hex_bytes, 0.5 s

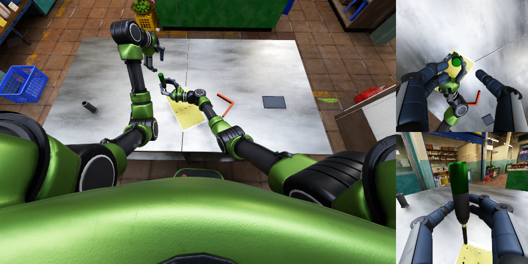R -202 671 569, -73 0 68, 68 0 73, 23, tips 0 -21 145, 12 19 146, -12 19 146. L -205 530 577, -1 99 17, 54 -14 83, 50, tips 0 34 145, 12 -33 146, -12 -32 146. Base. Camera 1576, 0 93 36, 100 0 0

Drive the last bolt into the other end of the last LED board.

79D8147DB800800800F018008008008008008008008008008008008008008008009B0800800800800800800800800800800800800
